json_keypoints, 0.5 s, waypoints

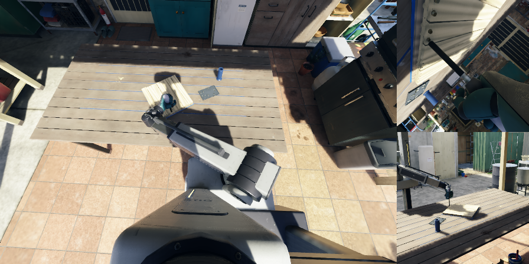R 522 331 146, 40 -91 -5, 89 41 -20, 0, tips 35 65 101, 18 32 75, 5 29 74, -8 26 68, -20 27 69. Base. Camera 9 175 884, 36 1 -93, 3 -100 0
{"arm": {"points": [473.7, 440.7, 152.5, 513.1, 327.0, 147.9, 530.9, 335.1, 143.8], "thumb": [35.3, 65.5, 101.4], "index": [18.4, 31.8, 74.5], "middle": [5.3, 29.0, 74.2], "ring": [-8.3, 26.1, 68.3], "little": [-19.7, 27.3, 69.2]}, "base": [0.0, 0.0, 0.000]}

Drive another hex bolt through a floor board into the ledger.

{"arm": {"points": [474.5, 441.9, 154.4, 512.0, 327.6, 148.8, 530.0, 335.4, 144.7], "thumb": [33.6, 67.4, 100.4], "index": [18.8, 31.6, 73.2], "middle": [5.3, 28.9, 74.6], "ring": [-9.3, 28.0, 54.3], "little": [-17.6, 27.3, 52.3]}, "base": [0.0, -0.1, 0.000]}
